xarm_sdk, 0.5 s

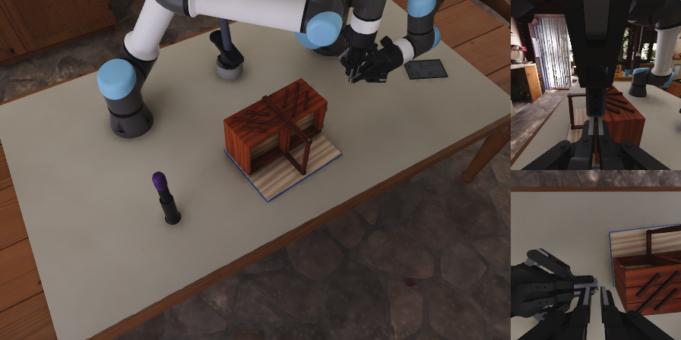R 436 196 272, 0 0 -100, 0 -100 0, 13. L 436 218 229, 0 -99 -13, -100 0 1, 3. Camera 1093 -509 1119, -48 27 -83, 49 87 0
right.set_servo_cartesian([435.9, 195.7, 272.1, 179.8, -0.1, -0.1])
right.set_gripper_position(129)
left.set_servo_cartesian([435.6, 218.3, 228.8, 177.8, -82.4, -87.8])
left.set_gripper_position(26)

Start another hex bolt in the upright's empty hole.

right.set_servo_cartesian([435.8, 194.8, 265.3, 179.9, -0.2, -0.1])
left.set_servo_cartesian([435.6, 218.4, 228.7, 177.9, -82.4, -87.9])
left.set_gripper_position(35)
